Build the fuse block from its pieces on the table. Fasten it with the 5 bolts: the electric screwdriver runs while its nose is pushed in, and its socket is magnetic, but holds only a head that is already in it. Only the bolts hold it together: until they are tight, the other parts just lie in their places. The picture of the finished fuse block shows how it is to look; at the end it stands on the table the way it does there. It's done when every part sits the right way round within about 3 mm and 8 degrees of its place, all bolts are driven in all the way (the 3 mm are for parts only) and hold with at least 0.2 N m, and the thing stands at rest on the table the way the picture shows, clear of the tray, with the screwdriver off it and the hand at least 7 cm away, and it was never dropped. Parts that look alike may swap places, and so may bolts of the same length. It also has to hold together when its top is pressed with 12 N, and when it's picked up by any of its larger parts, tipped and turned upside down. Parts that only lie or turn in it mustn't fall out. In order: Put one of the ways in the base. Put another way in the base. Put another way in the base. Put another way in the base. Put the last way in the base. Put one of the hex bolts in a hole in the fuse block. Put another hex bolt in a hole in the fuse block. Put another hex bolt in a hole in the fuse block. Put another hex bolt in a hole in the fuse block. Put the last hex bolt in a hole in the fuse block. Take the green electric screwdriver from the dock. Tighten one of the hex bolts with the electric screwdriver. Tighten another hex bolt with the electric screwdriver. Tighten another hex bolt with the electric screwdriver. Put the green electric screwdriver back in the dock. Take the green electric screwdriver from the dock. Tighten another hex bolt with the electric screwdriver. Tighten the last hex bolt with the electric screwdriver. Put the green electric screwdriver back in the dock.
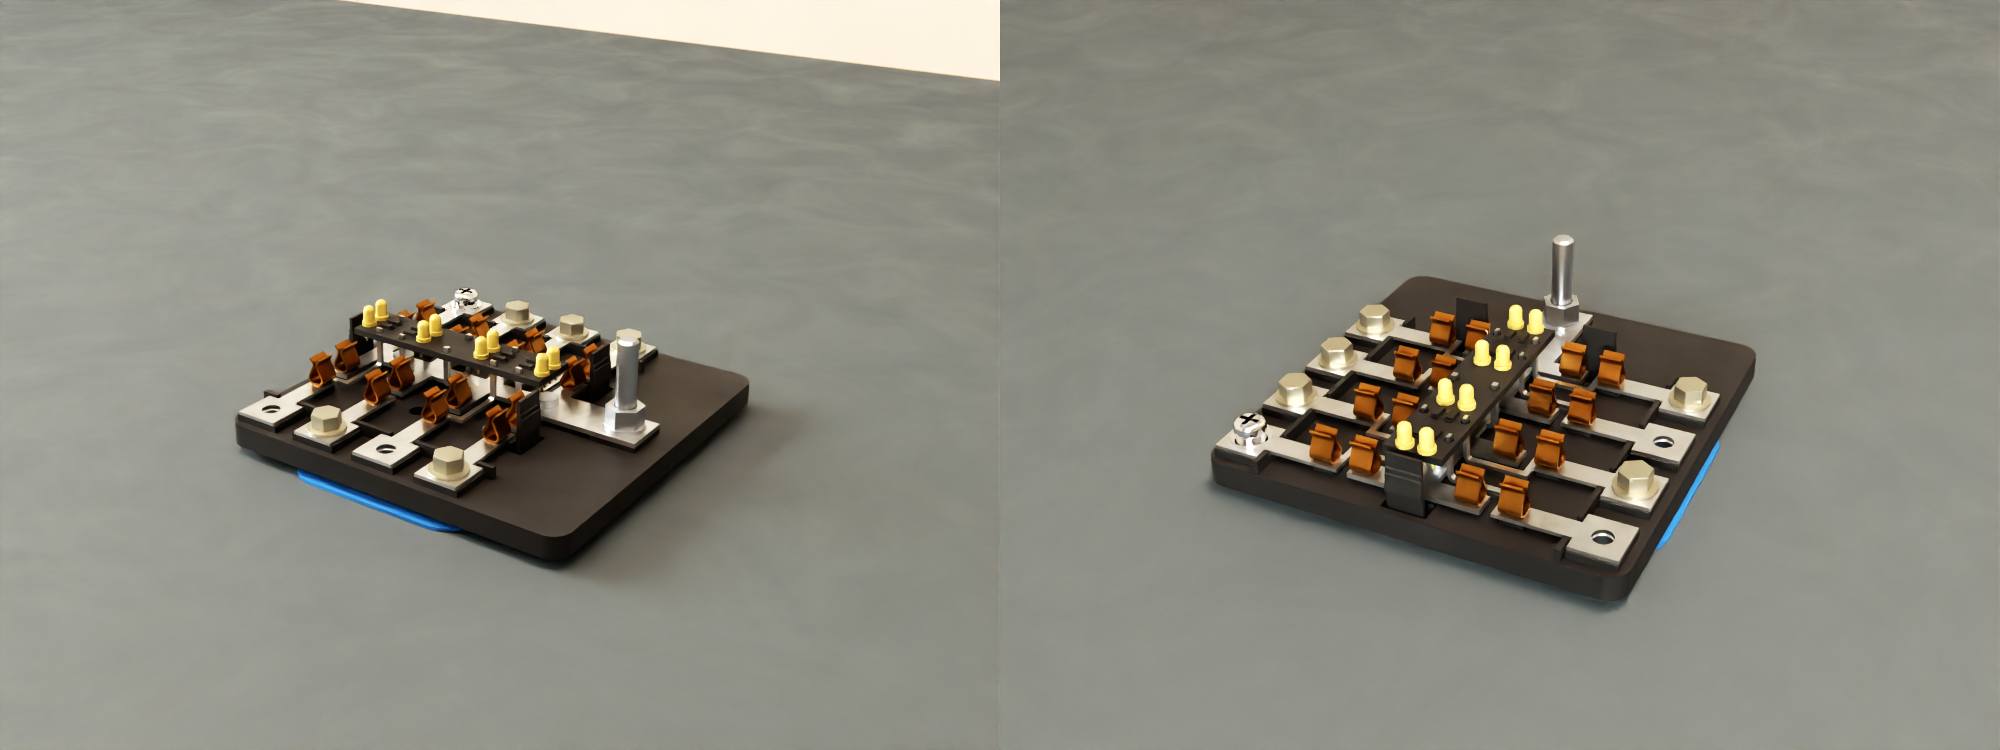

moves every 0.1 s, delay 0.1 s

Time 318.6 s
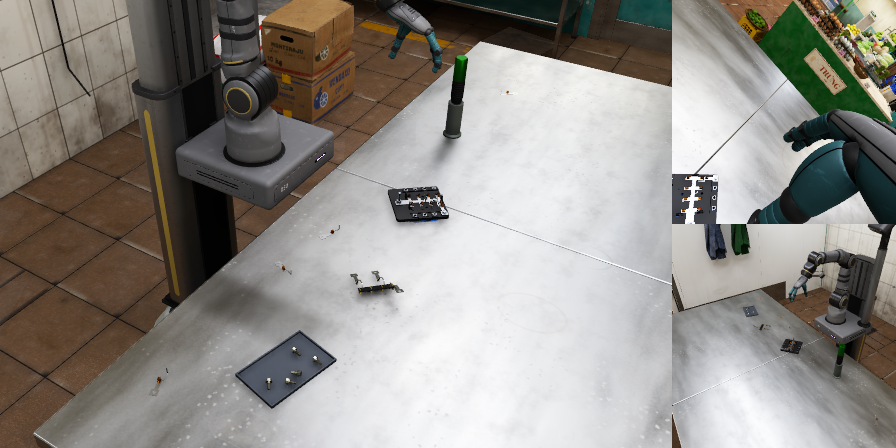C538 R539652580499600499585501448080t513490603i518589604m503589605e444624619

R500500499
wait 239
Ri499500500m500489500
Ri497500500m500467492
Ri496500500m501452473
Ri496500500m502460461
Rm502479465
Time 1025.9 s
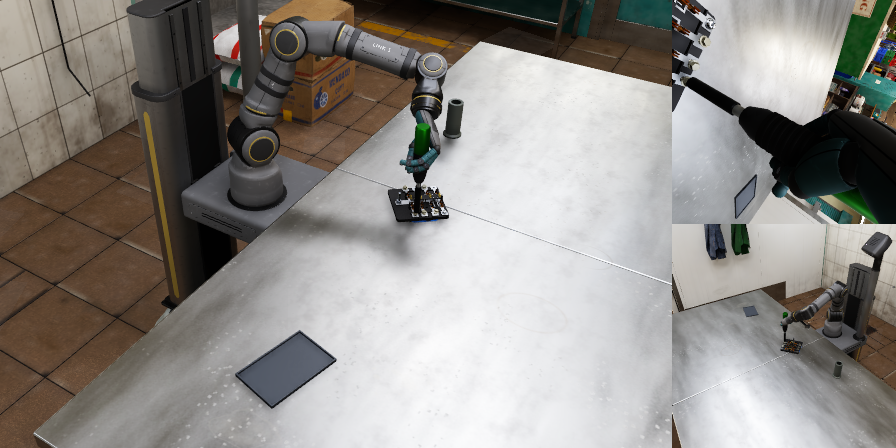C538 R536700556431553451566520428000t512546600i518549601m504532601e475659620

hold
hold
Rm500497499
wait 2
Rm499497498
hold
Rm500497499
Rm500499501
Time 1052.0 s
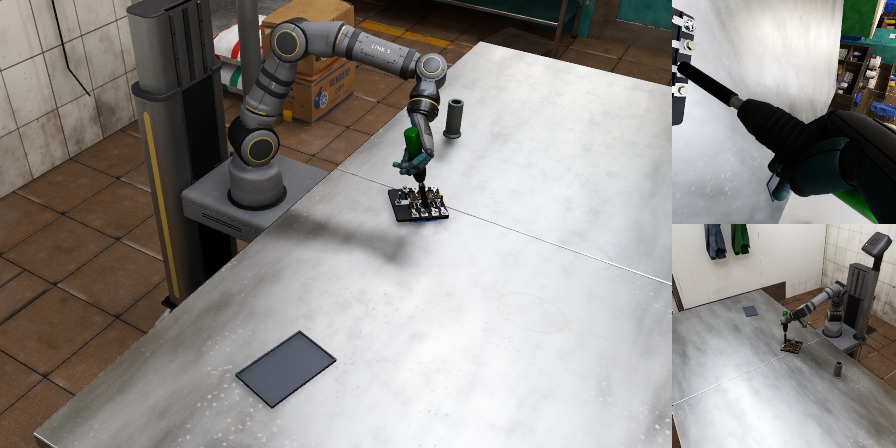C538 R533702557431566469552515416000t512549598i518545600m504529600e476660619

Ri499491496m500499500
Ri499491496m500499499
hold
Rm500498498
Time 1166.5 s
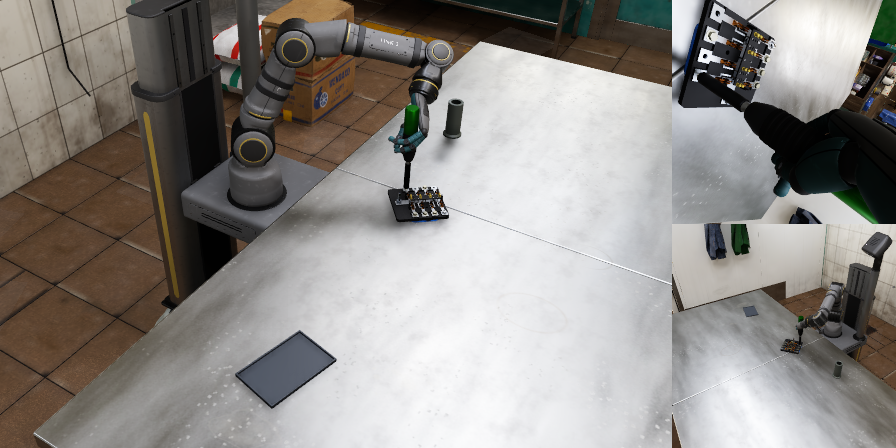C538 R531702583419550470548528417000t514551598i519556603m504532599e477660616

hold
hold
Rt503520485
hold
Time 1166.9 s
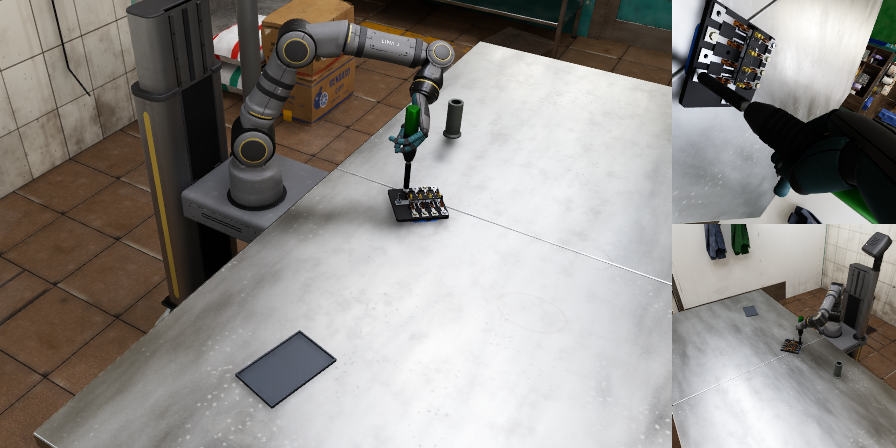C538 R531702583418550470548528417000t514551598i519556603m504532598e478660616

R501503499
Rt503520486
hold
R500503499m499495497
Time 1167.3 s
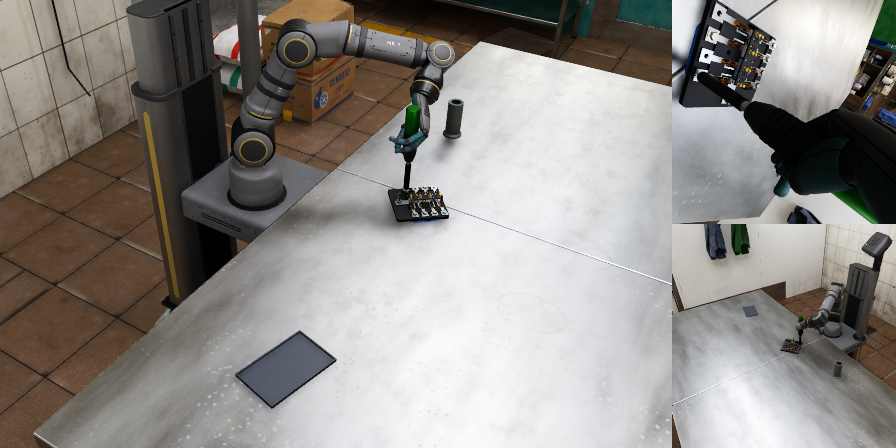C538 R531703583418549470548528417000t515551598i519556603m504532598e478660616

hold
hold
R501503500
hold
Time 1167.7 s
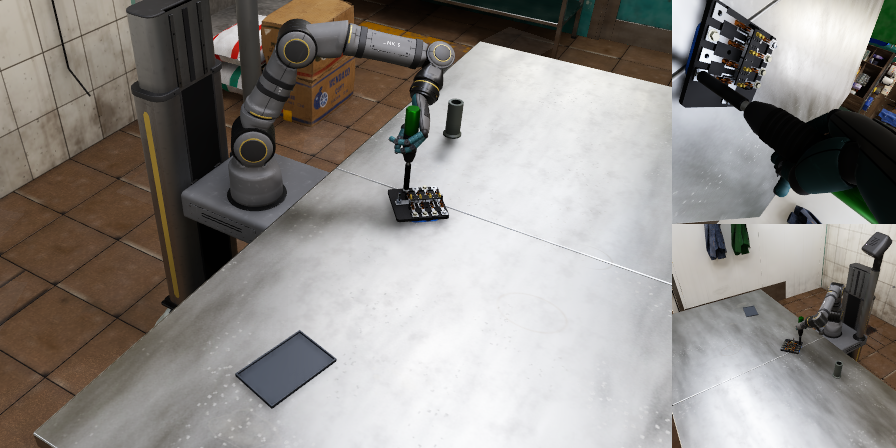C538 R531703583418549470547529417000t515551598i519556603m504532599e478660616

R501503500
hold
R500503499t502520486
hold
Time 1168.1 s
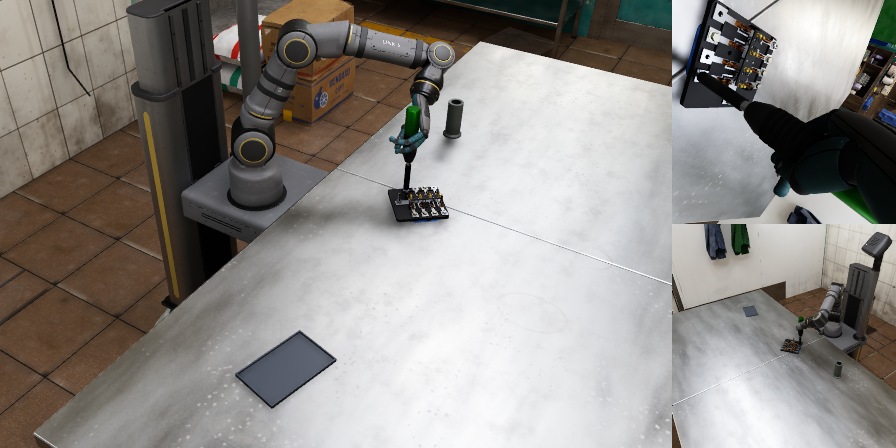C538 R531703583418549470547529417000t515551598i519556603m504532599e478661616

R500503499
hold
R501503499
hold
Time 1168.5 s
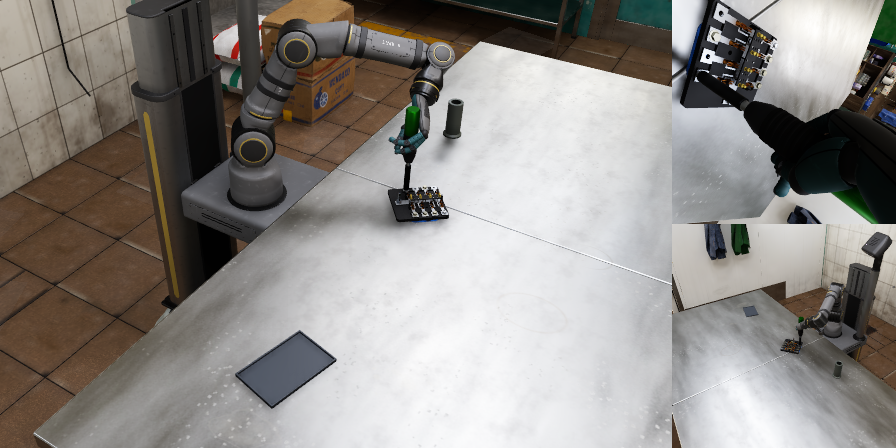C538 R531703583418549470547529417000t515551598i519556603m504532599e478660616

R501503500
hold
R501503500500500501500
hold
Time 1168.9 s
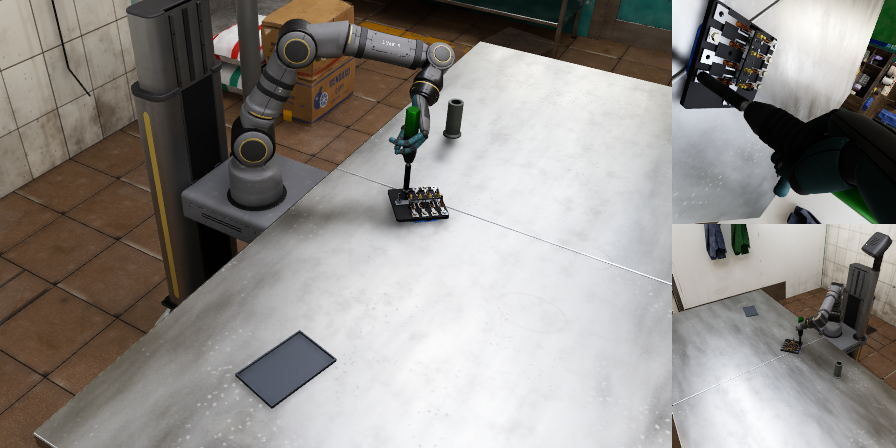C538 R531703583418549470548528417000t514551598i519556603m504532598e478660616

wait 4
R500503499
hold
hold
Re502500495
R501494500
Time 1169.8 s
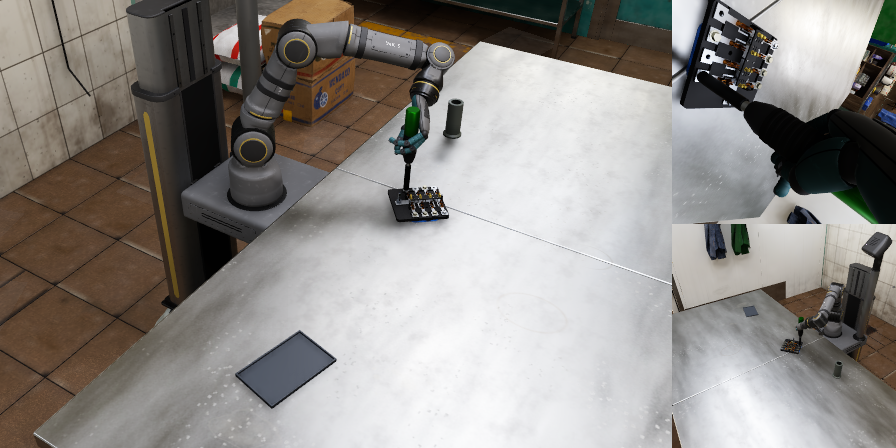C538 R531703583418549470548528417000t514551598i519556603m504532598e478660616

R501481499t502520486
R501478499
R500482499
hold
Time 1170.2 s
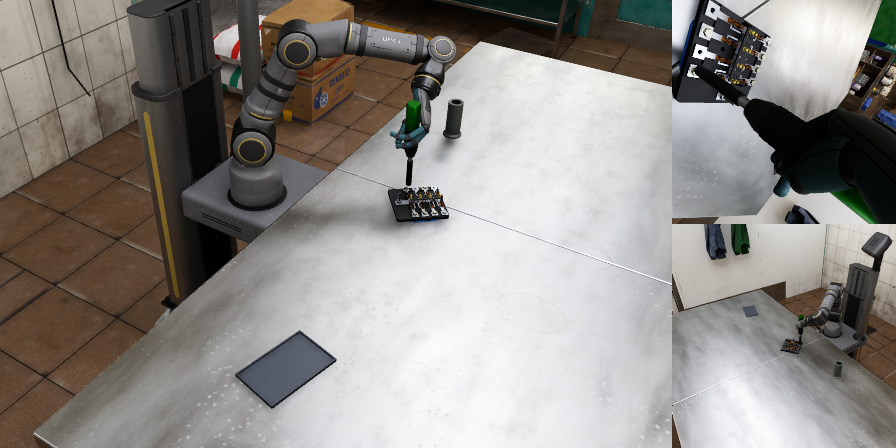C538 R532699583418549470548529417000t515551598i519556603m504532599e478660615

Rt501519486m500496497
hold
hold
hold
Rt501518487
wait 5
Ri499491497
Rm499496498
hold
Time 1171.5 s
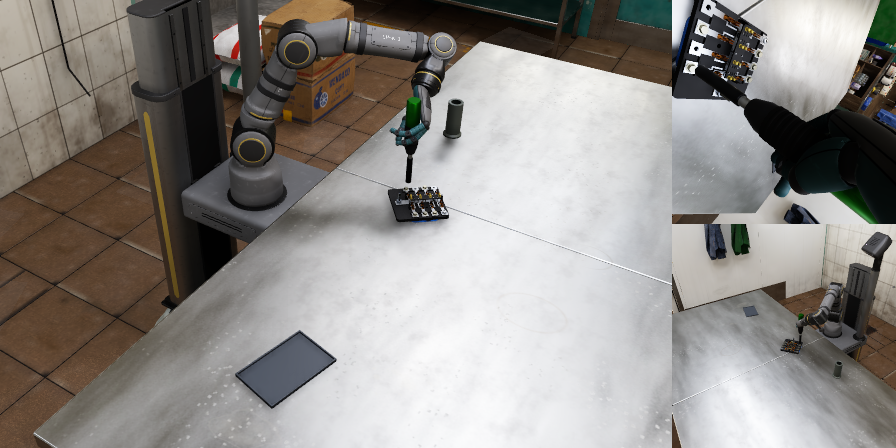C538 R532698583418548470547529417000t514551597i519556603m504532598e478660615

Ri499491498
hold
hold
Rm500496498
hold
hold
Rt500518488m499495497
hold
hold
hold
hold
hold
Rt500518487
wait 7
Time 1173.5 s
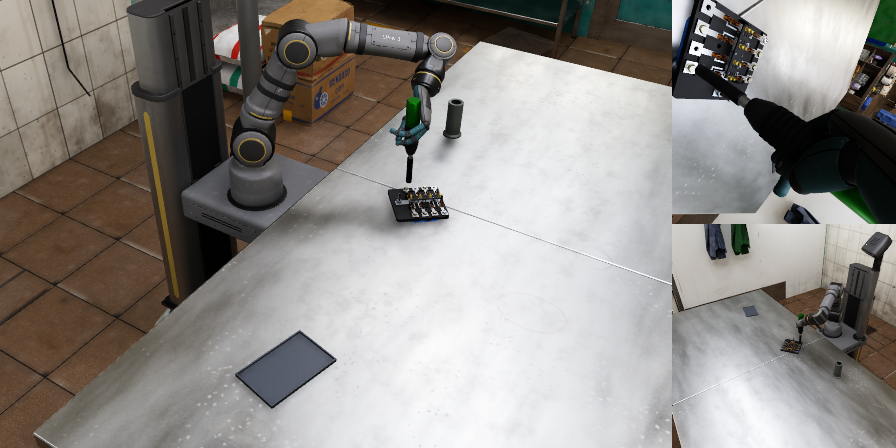C538 R532698583418548470547529417000t514551598i519556603m504532599e478660615

hold
Rt500517488
hold
hold
hold
hold
hold
hold
hold
Rt499517488
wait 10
Rt499517489
hold
hold
R500494499t499518488
R500486499
R500473500
R500460500
R499452503500498500500
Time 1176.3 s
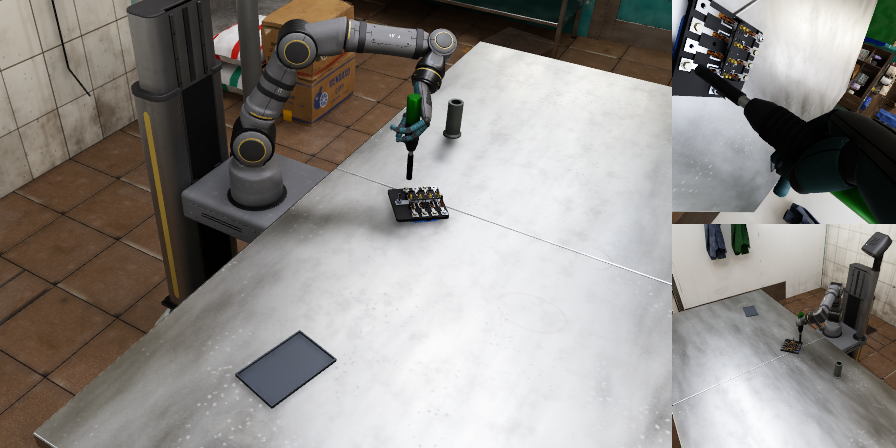C538 R532694583418548470547529417000t514551598i519556603m504532599e478660615

R497450506500495500500
R493461515500489500500
R490477523500483500500
R488490531500478500500
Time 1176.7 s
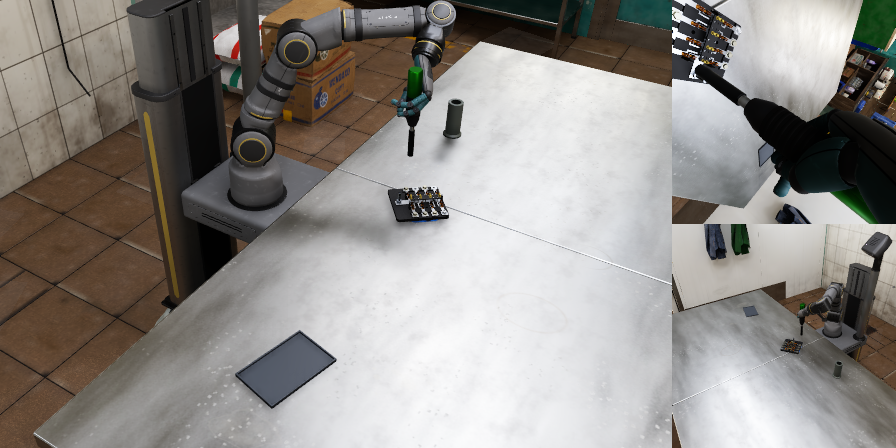C538 R531679584419549466551529419000t514551598i519556603m504532599e477660616

R488497534500476500500
R491499534500475500500t499517488
R494500534500475500500
R499500533500475500500
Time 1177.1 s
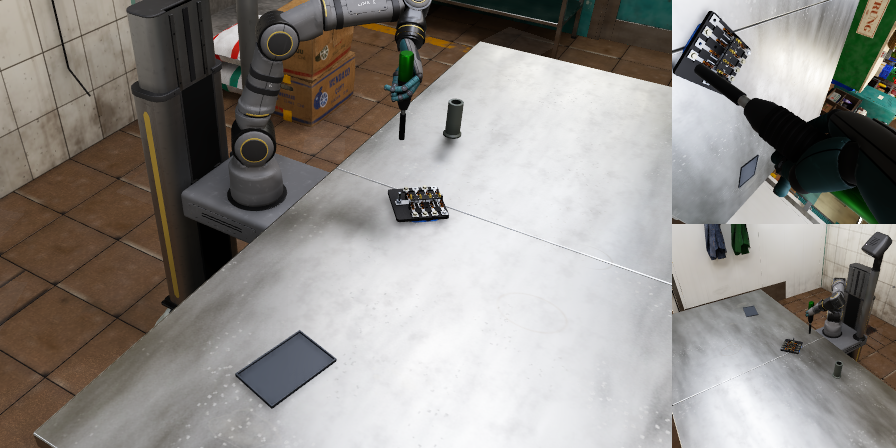C538 R528677594431548446570529435000t514551598i519556603m504532599e465656617

R503499533500475500500
R508499533500475500500
R512498533501475500500
R516499533501475500500
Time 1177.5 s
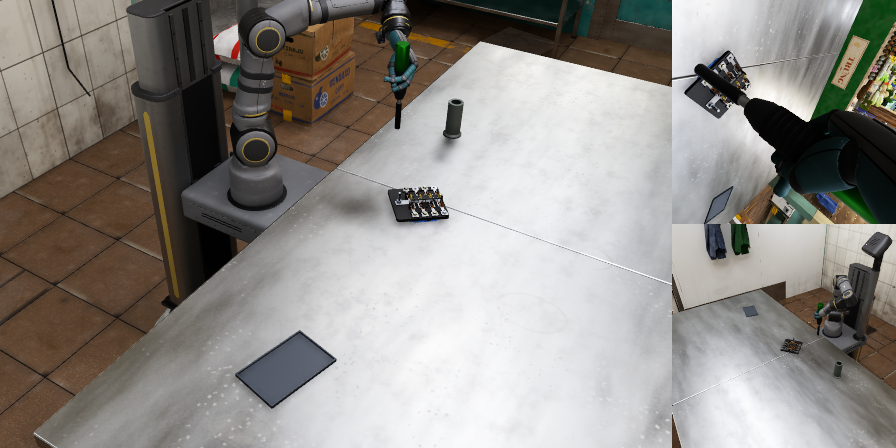C538 R529677605448547429586529457000t514551597i519556603m504532599e458655617

R519499532501475500500
R522499532500475500500
R525499532500475499500t498516489
R529499532500475499500
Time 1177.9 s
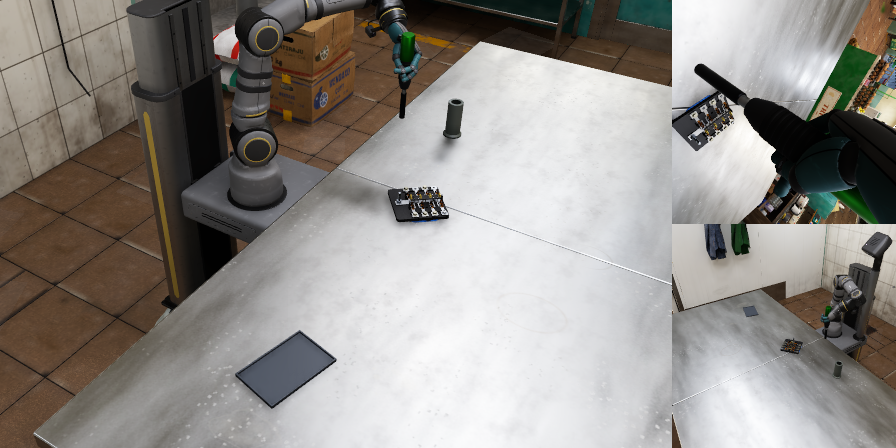C538 R536677617473547416595529486000t514551597i519556603m504532599e457655619

R533500531501475499500
R537500531501475500500
R541500530501474500500
R546500530500474500500
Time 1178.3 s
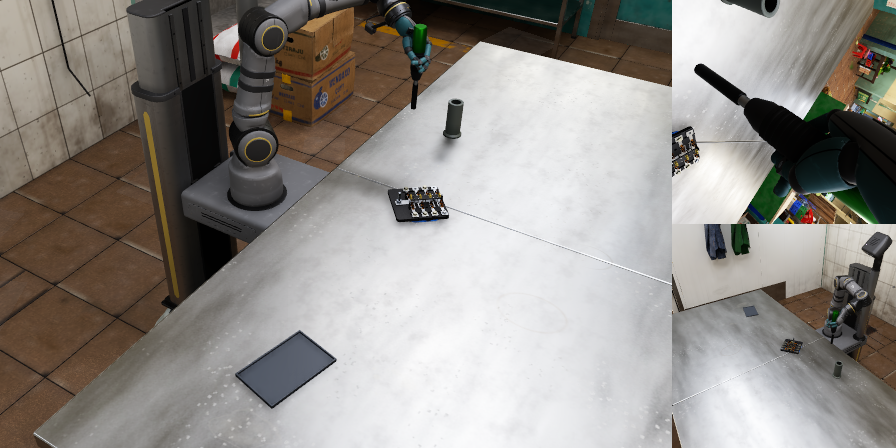C538 R546677626494547412595529509000t514551597i519556603m504532599e460655620

R551500529500474499500
R553501528500475499500
R553501526501477499500
R548501522501480500500
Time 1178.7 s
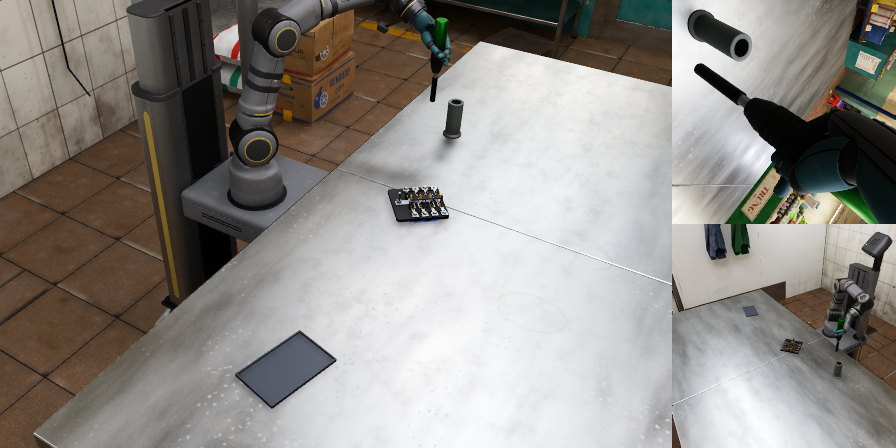C538 R565677638522547414587529539000t514551597i519556603m504532599e470658623

R541500518501483500500
R529502512500488499500
R517504506500492499500
R508505502
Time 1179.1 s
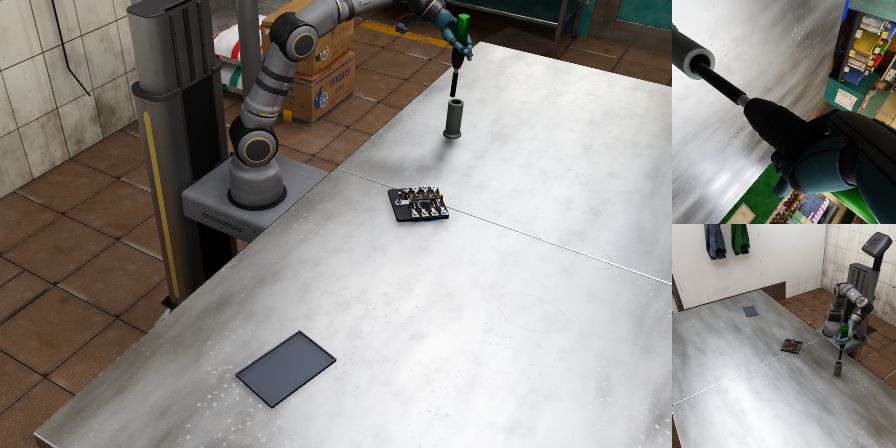C538 R578678645537547420579529554000t514551597i519556603m504532599e476661625

hold
hold
hold
hold
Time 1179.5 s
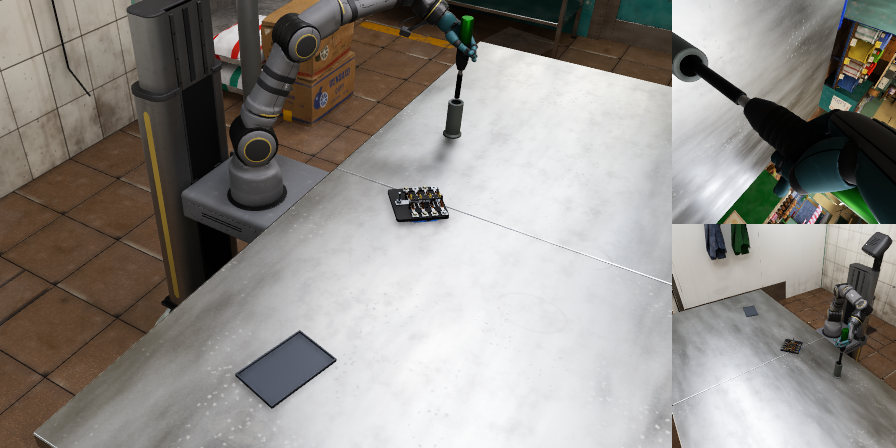C538 R579680645539546420578529555000t514551597i519556603m504532599e477661625

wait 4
R499499499501500501500
hold
hold
hold
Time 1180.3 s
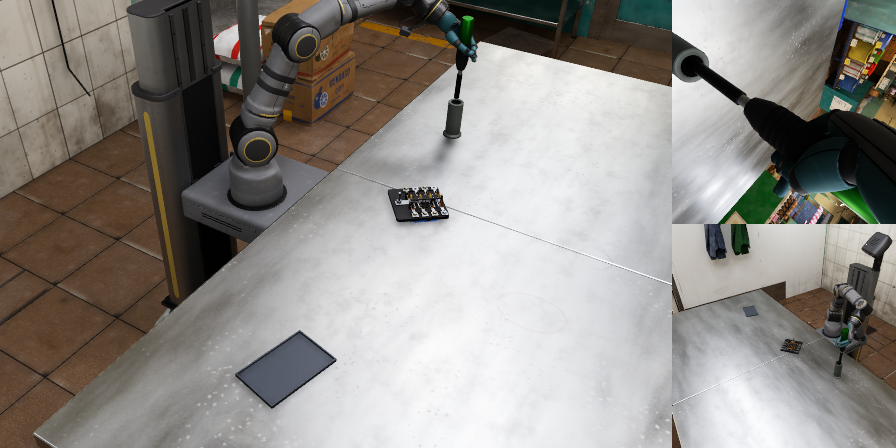C538 R579680645539547421578529555000t514551598i519556603m504532599e477661625

hold
hold
hold
hold
hold
Rt497516490
hold
hold
Rt498517489
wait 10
R499500498500500499500
R499502497
R499504497500500498500
R499505497
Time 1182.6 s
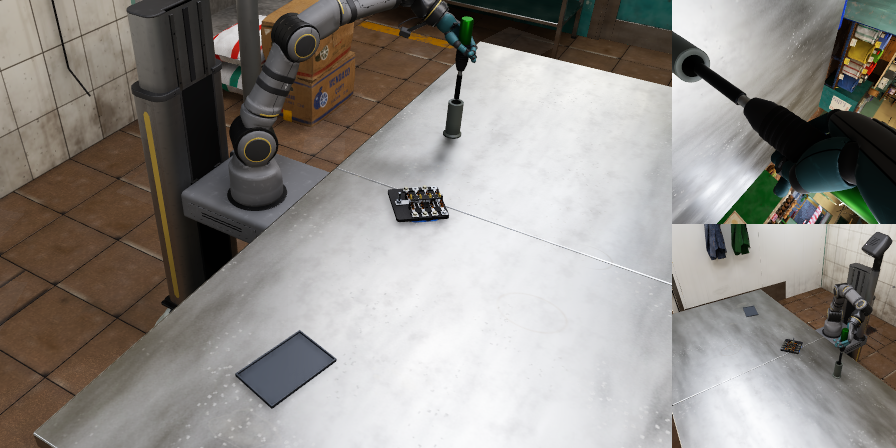C538 R579680645539546421578529555000t514551598i519556603m504532599e476660624

R499505498t498517488
R499505499
R499506499
R500506499t498516489
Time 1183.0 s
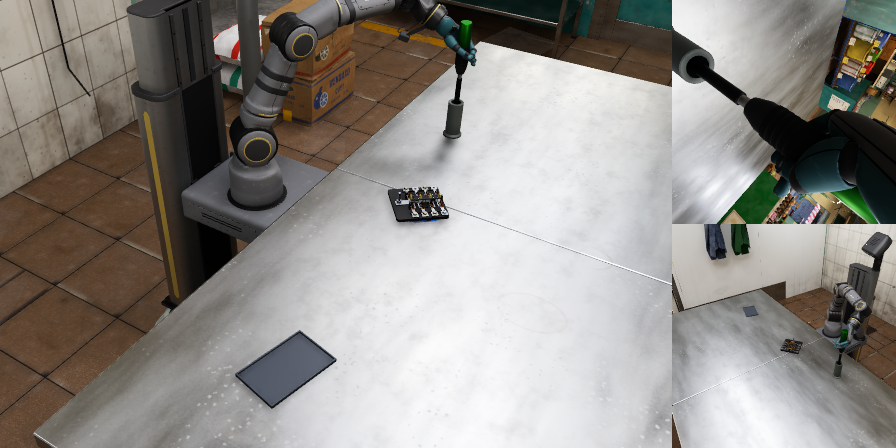C538 R579682645540546420578528555000t514551598i519556603m504532599e475660624

hold
hold
hold
hold
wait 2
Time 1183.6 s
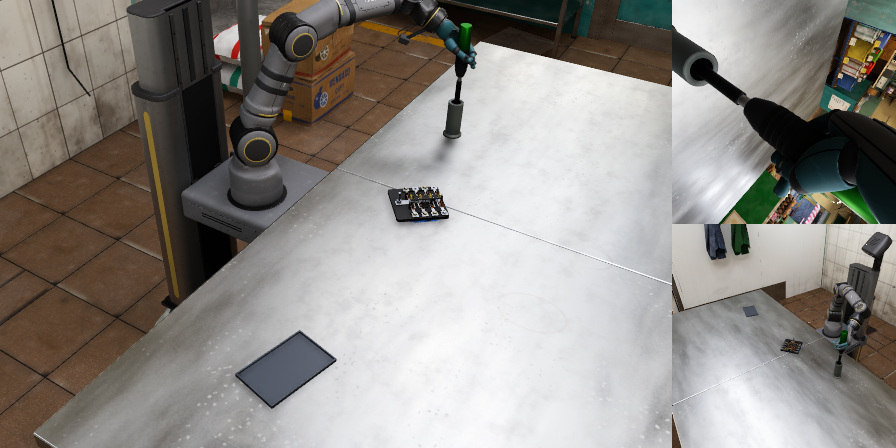C538 R579684645540546420578528555000t514551598i519556603m504532599e475660624

hold
R499503499
R499509499
R499519499
R500527499
R500532499
